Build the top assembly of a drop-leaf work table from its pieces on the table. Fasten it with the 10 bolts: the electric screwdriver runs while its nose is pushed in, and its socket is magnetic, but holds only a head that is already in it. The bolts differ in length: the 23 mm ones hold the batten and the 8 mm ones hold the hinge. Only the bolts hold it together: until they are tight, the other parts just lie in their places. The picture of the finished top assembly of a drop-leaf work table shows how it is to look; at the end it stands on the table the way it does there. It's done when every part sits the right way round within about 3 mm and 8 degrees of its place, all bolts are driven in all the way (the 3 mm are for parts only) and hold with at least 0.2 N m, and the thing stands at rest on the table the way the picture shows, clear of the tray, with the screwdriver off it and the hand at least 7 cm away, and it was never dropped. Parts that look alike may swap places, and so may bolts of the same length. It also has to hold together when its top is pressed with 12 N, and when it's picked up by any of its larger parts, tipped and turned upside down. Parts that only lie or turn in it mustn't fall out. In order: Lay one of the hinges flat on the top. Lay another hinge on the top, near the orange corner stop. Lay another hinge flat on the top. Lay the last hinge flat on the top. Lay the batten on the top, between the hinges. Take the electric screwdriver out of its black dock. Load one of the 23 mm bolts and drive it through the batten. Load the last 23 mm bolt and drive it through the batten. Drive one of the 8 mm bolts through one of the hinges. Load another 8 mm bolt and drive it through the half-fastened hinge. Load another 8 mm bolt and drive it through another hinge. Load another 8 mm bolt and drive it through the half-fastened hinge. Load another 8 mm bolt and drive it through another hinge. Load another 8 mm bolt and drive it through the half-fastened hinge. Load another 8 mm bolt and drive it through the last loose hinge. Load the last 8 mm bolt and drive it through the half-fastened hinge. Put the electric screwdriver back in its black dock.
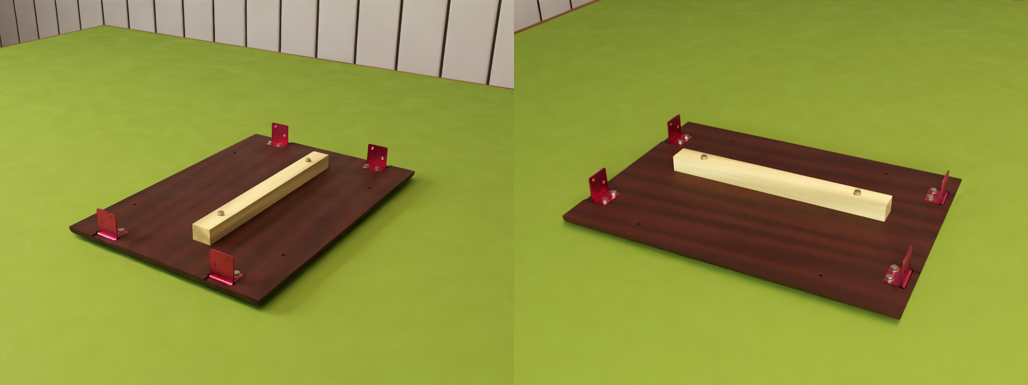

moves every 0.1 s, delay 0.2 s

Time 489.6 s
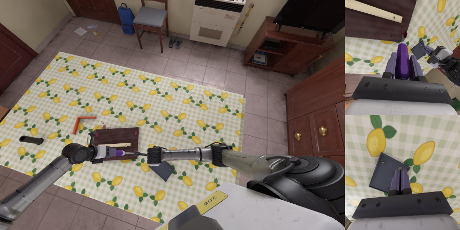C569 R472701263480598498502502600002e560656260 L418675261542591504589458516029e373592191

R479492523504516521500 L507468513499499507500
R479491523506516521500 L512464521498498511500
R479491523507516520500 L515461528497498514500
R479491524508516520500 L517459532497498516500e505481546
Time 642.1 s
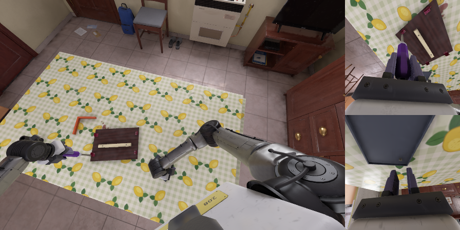C569 R500705242538592488530500595022e548645284 L368663260502600500573498569029e370582185

L500506500
L500502500
L499501500
L500501500
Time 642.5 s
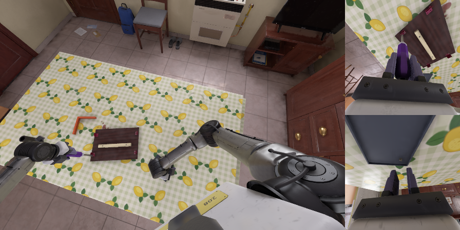C569 R500705242538592488530500595022e548645284 L368668259502600500573498569029e371584186

hold
L500500500
L500501500
L500501500
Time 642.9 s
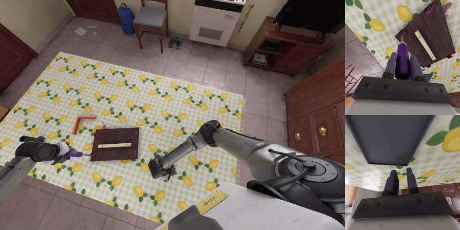C569 R500705242538592488530500595022e548645284 L368669259502600500573498569029e371584187

L500501500
hold
L500500500
L500500500
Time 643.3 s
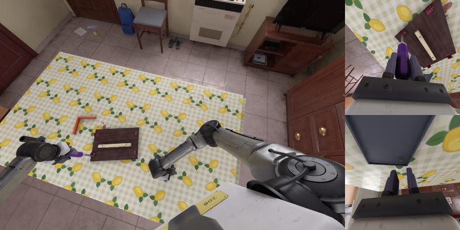C569 R500705242538592488530500595022e548645284 L368670259502600500573498569029e371585187

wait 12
L500499500
L500498500
L500497500
L499495500
hold
hold
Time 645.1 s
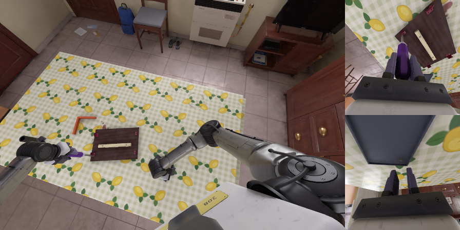C569 R500705242538592488530500595022e548645284 L369670259502600500573498569029e371585187

hold
L500500501
L500501501
L500501500
L500501500
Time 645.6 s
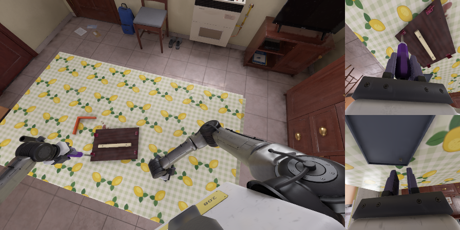C569 R500705242538592488530500595022e548645284 L368669259502600500573498569029e371584187

L500501500
L500501500
hold
L499501500
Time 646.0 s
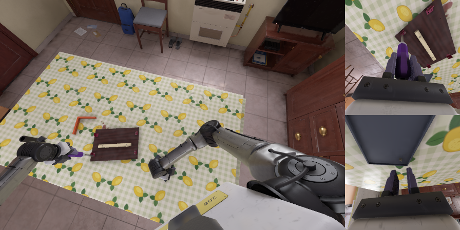C569 R500705242538592488530500595022e548645284 L369670259502600500573498569029e371585187

hold
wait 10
L500499499
L500498499
R500500500 L500497500
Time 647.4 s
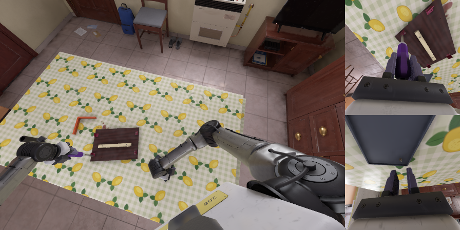C569 R500705242538592488530500595022e548645284 L368670259503600500573498569029e371585187

L500496502
hold
hold
hold
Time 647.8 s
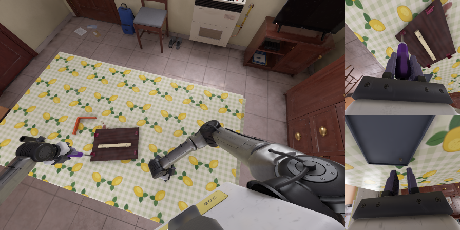C569 R500705242538592488530500595022e548645284 L368669260502600500573498569029e371585187

L500500500
hold
L499500500
L499501500
L500501500
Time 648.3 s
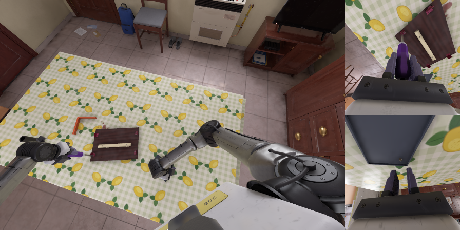C569 R500705242538592488530500595022e548645284 L368670260502600500573498569029e371585187

hold
L500500500
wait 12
L500499500
L500497500
L500496500
L499496501
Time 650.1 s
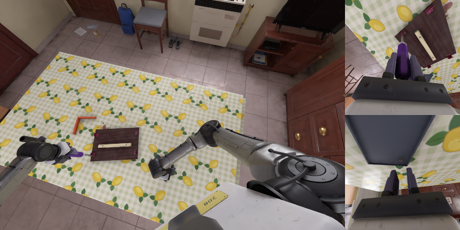C569 R500705242538592488530500595022e548645284 L368670259502600500573498569029e371585187

hold
L500499500
L501500500
L501501500
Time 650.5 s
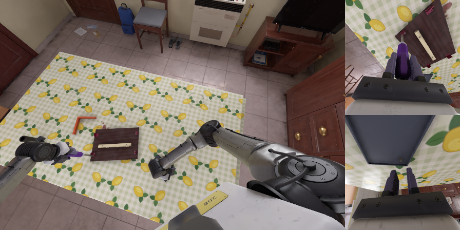C569 R500705242538592488530500595022e548645284 L368669259502600500573498569029e371585187

hold
L500500500
L500500500
L500501500
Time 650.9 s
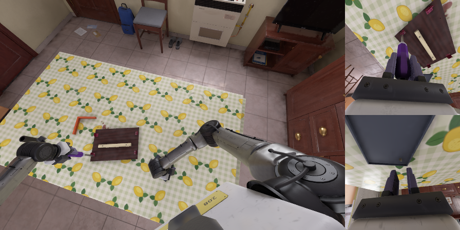C569 R500705242538592488530500595022e548645284 L369670259502600500573498569029e371585187

L500501500
hold
L500501500
hold
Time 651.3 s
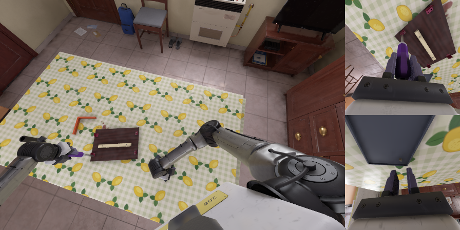C569 R500705242538592488530500595022e548645284 L369670259503600500573498569029e371585187

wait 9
L500499500
L499497500
L499492501
L499486501
L500483501
L499483500
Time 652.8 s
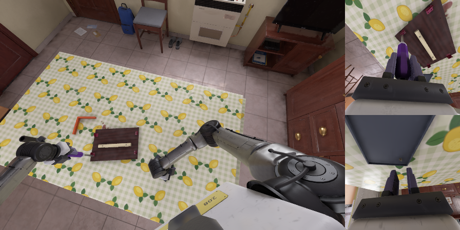C569 R500705242538592488530500595022e548645284 L369669259502600500573498569029e371585186

L499486500
L499490500
L499495500
hold
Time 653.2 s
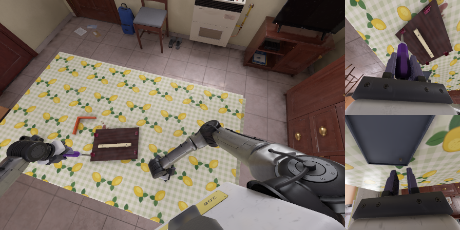C569 R500705242538592488530500595022e548645284 L368662260502600500573498569029e370582185

hold
hold
L500499500
hold
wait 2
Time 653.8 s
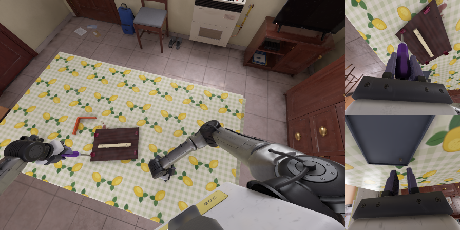C569 R500705242538592488530500595022e548645284 L368661259502600500573498569029e370582184

hold
hold
hold
hold
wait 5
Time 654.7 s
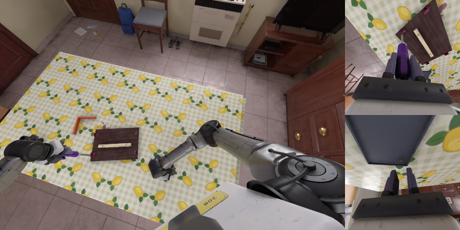C569 R500705242538592488530500595022e548645284 L368661259502600500573498569029e370582184

L499502500
L499506500
L500510500
L501513500e500502504
L501512500
L500509501
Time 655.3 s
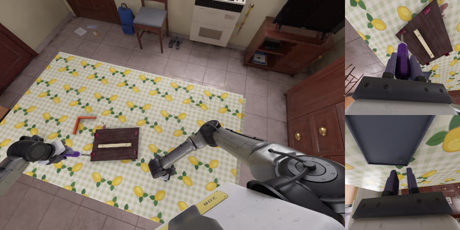C569 R500705242538592488530500595022e548645284 L368664259502600500573498569029e370583185

L499505501
L500502500
L500501500
hold
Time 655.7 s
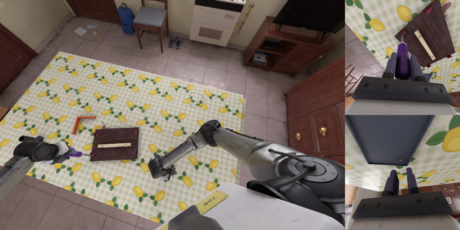C569 R502706241538592487531500595022e550646283 L370669260502600500573498568029e372585187

L499500500
L499500500
L500500500
L500501501
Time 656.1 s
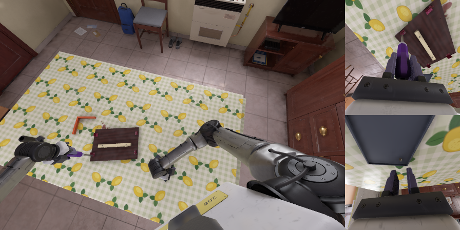C569 R502706241538592487531500595022e550646283 L370670259502600500573498568029e372585187

L500501500
L500500500
L500500500
hold
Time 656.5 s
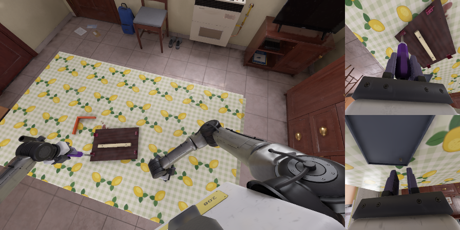C569 R502706241538592487531500595022e550646283 L370671260502600500573498568029e372585187

hold
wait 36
R500501500500500499487
R500502500 L499500500
R501504500 L499501500
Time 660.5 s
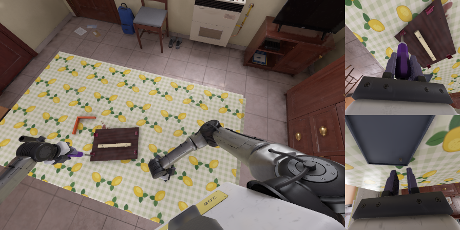C569 R502706241538592487531500595022e550646283 L370671260502600500573498568029e372585187

R502507500 L500502499
R502509501 L500503499
R502509501 L500503500
R501507500 L500503500
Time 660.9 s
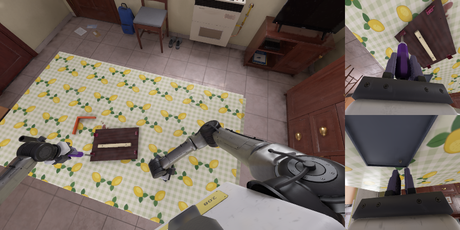C569 R503708241539591487531500595008e550647282 L370672259503600500573498568029e372586187

R501504499 L501503499
R501502499
R501502499 L500503499
R501502500
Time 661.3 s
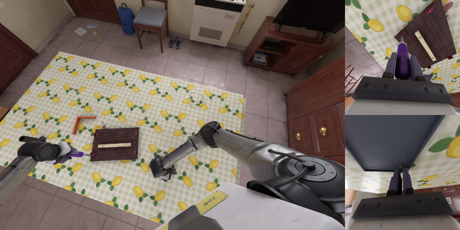C569 R503711241539591487531500595007e550647281 L370672260503600500573498568029e372586187

R500502500
L501503499
R500501499
R501501499 L500503499
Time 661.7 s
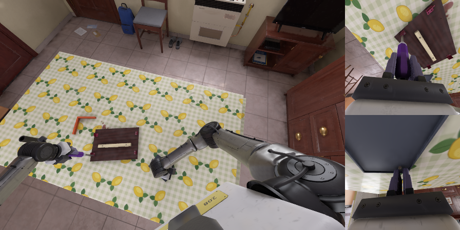C569 R503712241539591487531500595007e550647281 L370672260503600500573498568029e372586187

R501501500
R501501500
R500501500
R500501500500500500493
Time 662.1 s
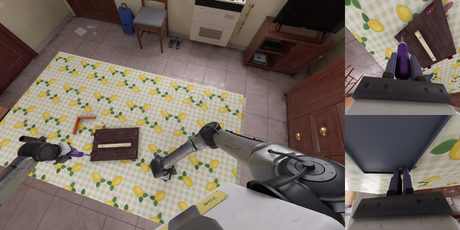C569 R503712240539591487531500595007e550647281 L370672260503600500573498568029e372586187

L501504499
hold
hold
L500503500
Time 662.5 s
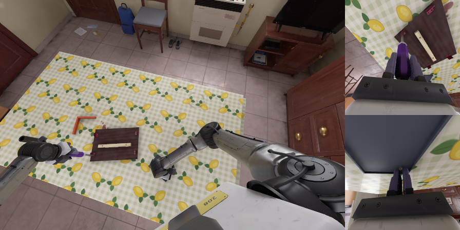C569 R503712240539591487531500595003e550647281 L370672260503600500573498568029e372586187

hold
hold
L501503499
hold
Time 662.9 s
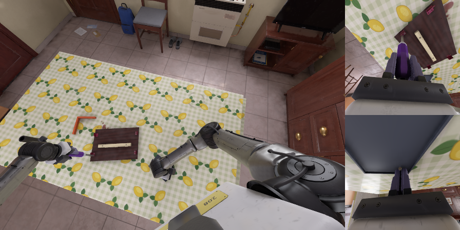C569 R503712240539591487531500595002e550647281 L370672260503600500573498568029e372586188

L500504499
hold
hold
hold
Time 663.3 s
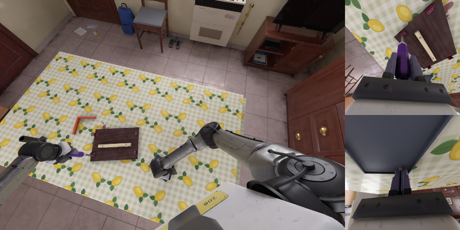C569 R503712240539591487531500595002e550647281 L370673260503600500573498568029e372586188

hold
hold
hold
L501504499
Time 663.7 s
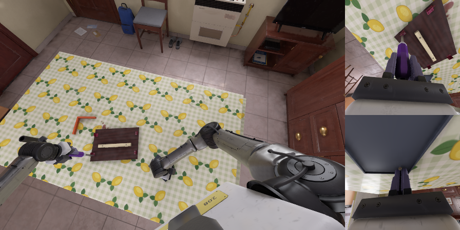C569 R503712240539591487531500595002e550647281 L370673260503600500573498568029e372586188

hold
hold
hold
hold
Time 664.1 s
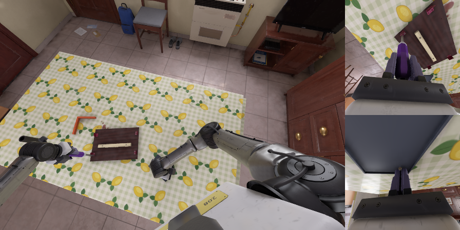C569 R503712240539591487531500595002e550647281 L371673260503600500573498568029e372587188

hold
hold
hold
hold
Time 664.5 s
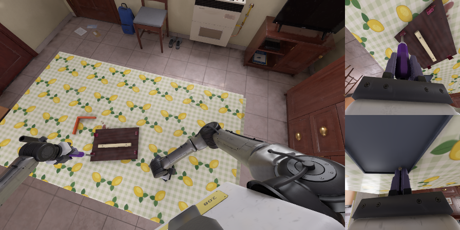C569 R503712240539591487531500595002e550647281 L371673260503600500573498568029e372587188

hold
hold
hold
hold
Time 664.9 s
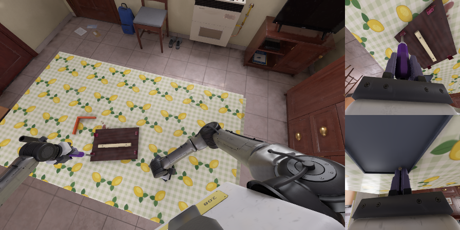C569 R503712240539591487531500595002e550647281 L371673260503600500573498568029e372587188

hold
hold
hold
hold
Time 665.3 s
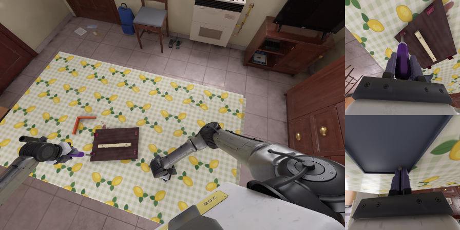C569 R503712240539591487531500595002e550647281 L371673260503600500573498568029e372587188

hold
hold
hold
hold
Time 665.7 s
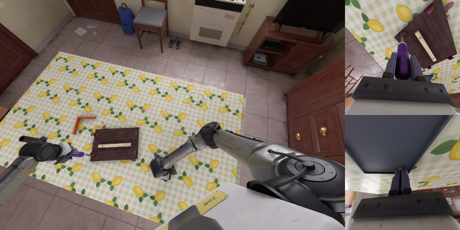C569 R503712240539591487531500595002e550647281 L371673260503600500573498568029e372587188

hold
hold
hold
hold
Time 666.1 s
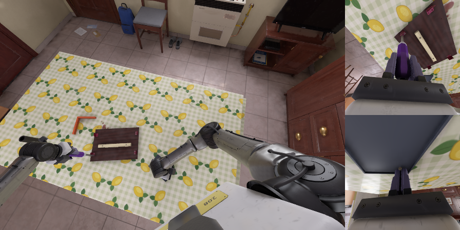C569 R503712240539591487531500595002e550647281 L371673260503600500573498568029e372587188

hold
hold
hold
hold
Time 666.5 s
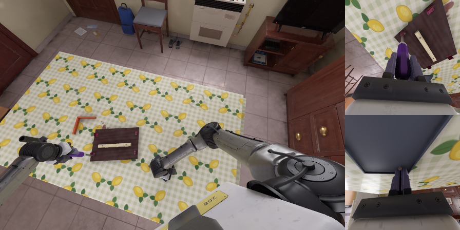C569 R503712240539591487531500595002e550647281 L371673260503600500573498568029e372587188

L500504500
hold
hold
L501503499
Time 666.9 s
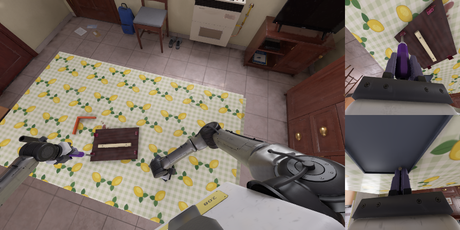C569 R503712240539591487531500595002e550647281 L370673260503600500573498568029e372587188

hold
hold
hold
hold
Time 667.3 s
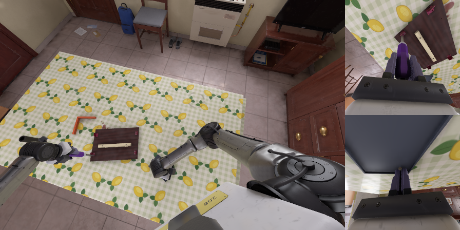C569 R503712240539591487531500595002e550647281 L371673260503600500573498569029e372587188

hold
hold
hold
hold
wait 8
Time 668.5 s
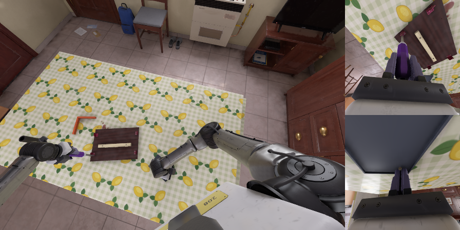C569 R503712240539591487531500595002e550647281 L371673260503600500573498568029e372587188

hold
hold
hold
hold
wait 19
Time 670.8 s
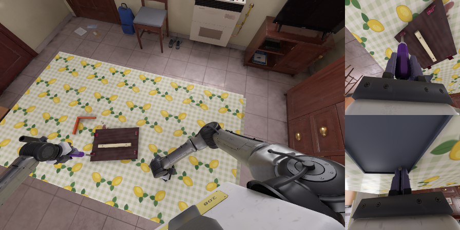C569 R503712240539591487531500595002e550647281 L371673260503600500573498568029e372587188

hold
hold
hold
hold
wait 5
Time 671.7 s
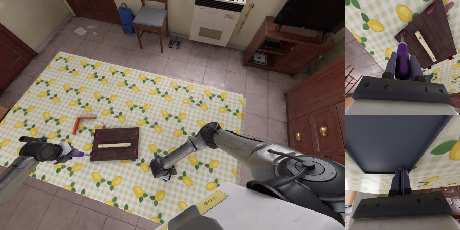C569 R503712240539591487531500595002e550647281 L371673260503600500573498568029e372587188

hold
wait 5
R501499500 L501502500500500501500
R501495500 L502501501499500501500
R500489501500500501500 L504501504498500503500
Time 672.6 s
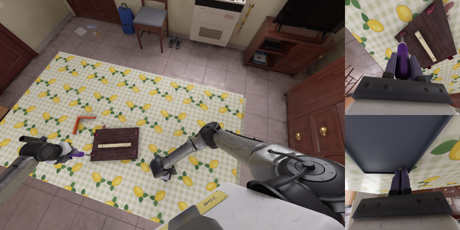C569 R503712240539591487531500595002e550647281 L371673260503600500573498568029e372587188

R498485502500501502500 L508501507496500505500
R493483506501502505500e501493510 L512501511493500507500
R486483511503503509500 L514502513492500509500
R477487519505504514500 L515504514491500510500
